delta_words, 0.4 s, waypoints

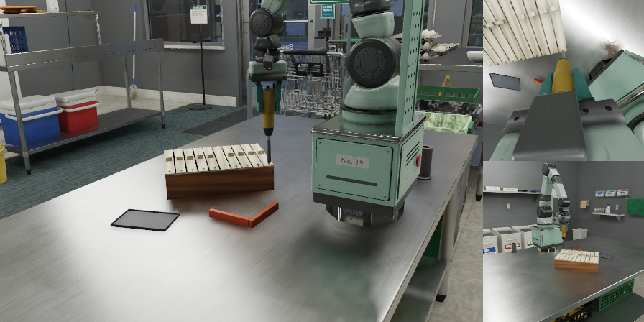R 66 264 1281, 1 100 0, 99 -1 16, 37. Camera 513, -1 31 95, 100 3 0

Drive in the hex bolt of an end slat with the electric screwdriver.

R right 1 down 7 tipaway 0 close 37
